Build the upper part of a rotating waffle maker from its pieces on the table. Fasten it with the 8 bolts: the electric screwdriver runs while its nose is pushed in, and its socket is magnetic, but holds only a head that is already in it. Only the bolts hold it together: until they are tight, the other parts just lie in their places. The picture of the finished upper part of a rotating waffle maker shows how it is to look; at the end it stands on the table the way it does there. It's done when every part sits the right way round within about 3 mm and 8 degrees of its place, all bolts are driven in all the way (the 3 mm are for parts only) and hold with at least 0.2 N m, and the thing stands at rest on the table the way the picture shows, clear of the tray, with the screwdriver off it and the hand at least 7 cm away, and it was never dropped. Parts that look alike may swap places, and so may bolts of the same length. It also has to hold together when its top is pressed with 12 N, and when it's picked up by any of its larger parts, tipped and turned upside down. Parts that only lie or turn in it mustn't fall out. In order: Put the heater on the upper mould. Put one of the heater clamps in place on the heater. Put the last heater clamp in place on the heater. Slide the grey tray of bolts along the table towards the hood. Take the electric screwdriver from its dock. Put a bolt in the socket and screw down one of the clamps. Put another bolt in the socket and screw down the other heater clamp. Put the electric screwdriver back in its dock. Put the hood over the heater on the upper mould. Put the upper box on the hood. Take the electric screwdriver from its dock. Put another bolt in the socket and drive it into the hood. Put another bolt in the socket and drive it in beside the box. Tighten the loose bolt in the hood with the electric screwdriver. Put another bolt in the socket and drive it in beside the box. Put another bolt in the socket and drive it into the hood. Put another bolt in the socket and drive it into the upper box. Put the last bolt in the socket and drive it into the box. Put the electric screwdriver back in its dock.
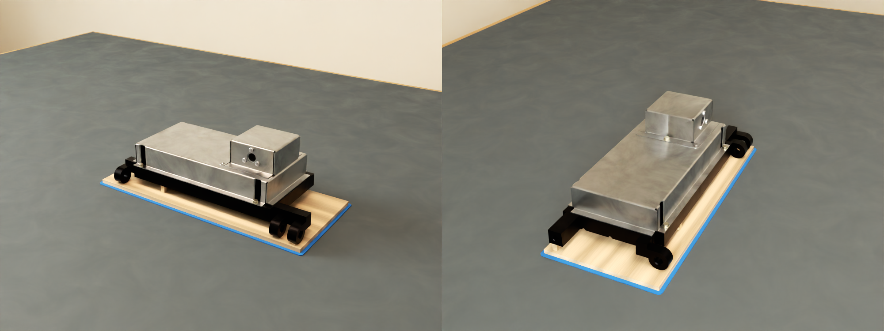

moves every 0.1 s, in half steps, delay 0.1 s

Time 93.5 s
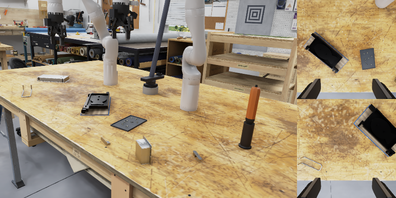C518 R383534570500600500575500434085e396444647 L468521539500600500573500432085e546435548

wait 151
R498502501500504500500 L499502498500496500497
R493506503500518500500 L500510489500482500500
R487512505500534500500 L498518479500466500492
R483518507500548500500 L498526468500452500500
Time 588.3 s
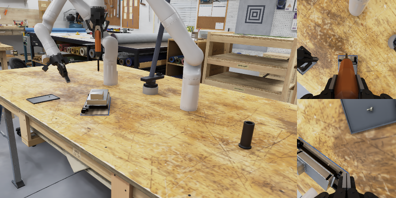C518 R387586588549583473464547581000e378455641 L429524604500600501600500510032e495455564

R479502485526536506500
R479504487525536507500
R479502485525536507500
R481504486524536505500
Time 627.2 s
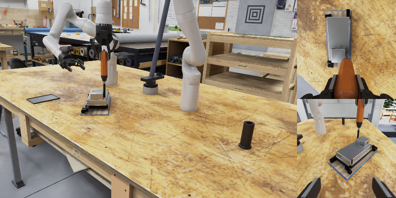C518 R398573606571539442437499423085e353489709 L448545543500600501600500510032e523442536

L500506500
L500508500
L500508500
L500508500
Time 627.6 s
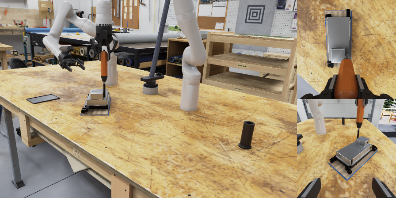C518 R398573606571539442437499423085e353489709 L448545543500600501600500510032e523442536

L502508499
hold
hold
hold
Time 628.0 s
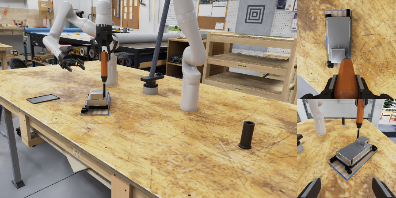C518 R398573606571539442437499423085e353489709 L448545543500600501600500509032e523442536

L500508500
hold
hold
L500508500
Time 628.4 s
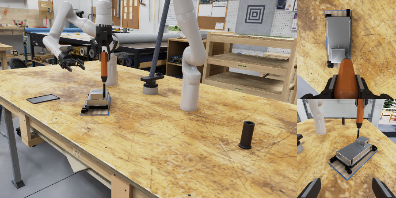C518 R398573606571539442437499423085e353489709 L448545543500600501600500510032e523442536

hold
hold
L502508499
hold
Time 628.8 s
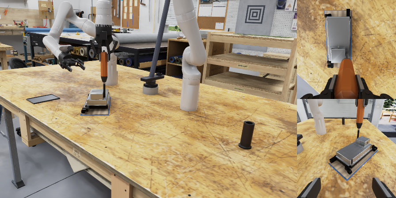C518 R398573606571539442437499423085e353489709 L448546543500600501600500510032e523442536

hold
hold
L500508500
hold
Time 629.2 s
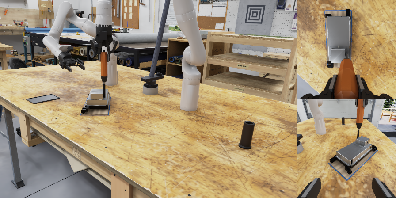C518 R398573606571539442437499423085e353489709 L448546543500600501600500510032e523442536

hold
hold
hold
L502508499
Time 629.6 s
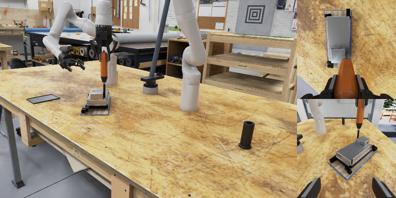C518 R398573606571539442437499423085e353489709 L448546543500600501600500510032e523442536

hold
hold
hold
L500508500
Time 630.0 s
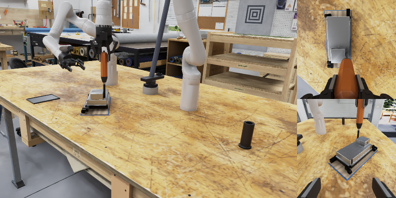C518 R398573606571539442437499423085e353489709 L448546543500600501600500510032e523442536

hold
hold
hold
L502510499
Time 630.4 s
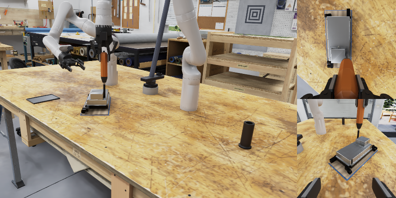C518 R398573606571539442437499423085e353489709 L448546543500600501599500510032e523442535

hold
hold
L500508500
hold
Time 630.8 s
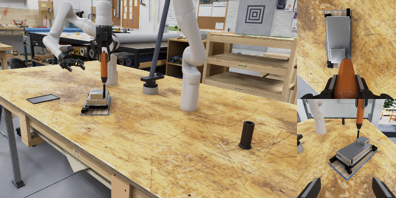C518 R398573606571539442437499423085e353489709 L448546543500600501600500510032e523442535

hold
hold
hold
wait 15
L502510499
